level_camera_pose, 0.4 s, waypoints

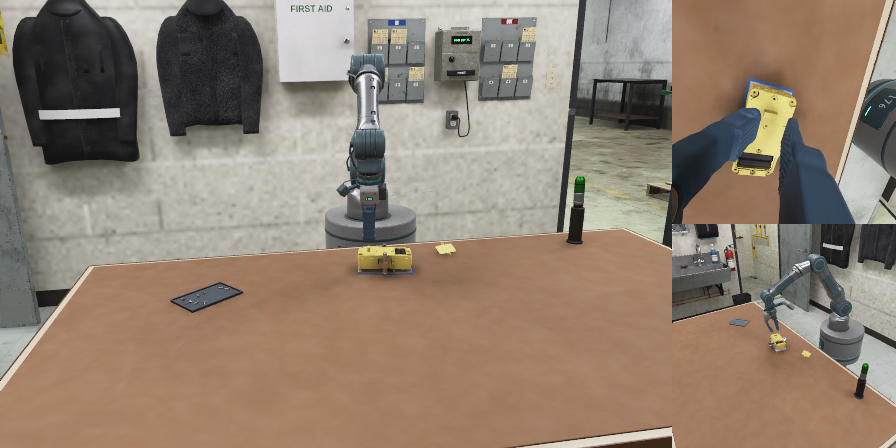R 81 440 1428, 1 98 21, 6 -21 98, 27. Base. Camera 550, -1 28 96, 100 2 0
R520610607501598521506479598027 B500500500

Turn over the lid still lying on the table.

R520610607500598520504480598027 B522462500
